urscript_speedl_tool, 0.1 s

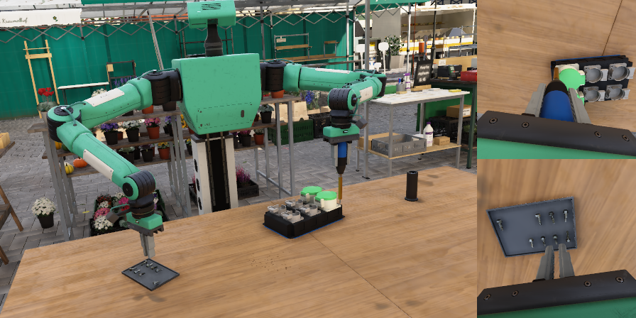R -303 553 1054, 0 100 0, -76 0 65, 9. L 316 392 1295, -2 100 0, -95 -2 -32, 36. Base. Camera 600, -2 27 96, 100 7 0

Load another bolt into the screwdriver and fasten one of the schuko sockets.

speedl(in_tool([-0.001, 0.000, 0.050, 0.00, 0.07, 0.10]), a=5) # right
rq_move(233) # right
speedl(in_tool([-0.011, 0.021, 0.009, 0.00, 0.00, 0.00]), a=5) # left
rq_move(255) # left
set_base([0.000, 0.000, 0.00])
